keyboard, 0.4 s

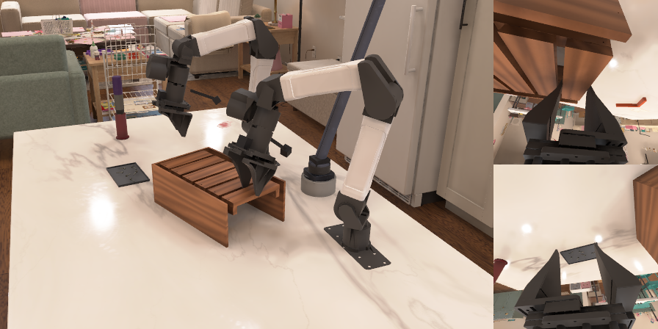R -203 556 1564, -24 97 -10, 36 0 -93, 62. L 13 567 1171, -36 88 -31, 65 0 -76, 42. Camera 1443, 0 40 92, 100 0 0

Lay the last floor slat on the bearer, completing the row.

L> d2 f1 s3 k1 z14
